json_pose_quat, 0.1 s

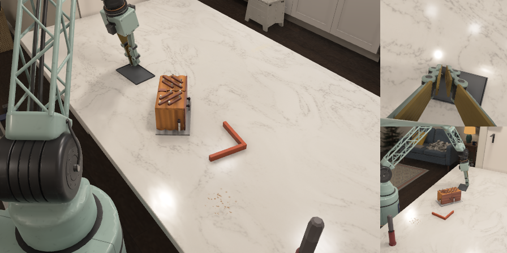R 867 162 34, 21 -9 -97, -45 -89 -1, 11. Base. Camera -384 -426 822, 73 20 -65, 26 -97 0
{"arm": {"position": [0.867, 0.162, 0.034], "rotation": [0.022, 0.967, -0.229, 0.113], "gripper": 0.011}, "base": [0.000, 0.000, 0.000]}

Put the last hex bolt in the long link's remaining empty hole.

{"arm": {"position": [0.867, 0.159, 0.034], "rotation": [0.023, 0.967, -0.229, 0.112]}}
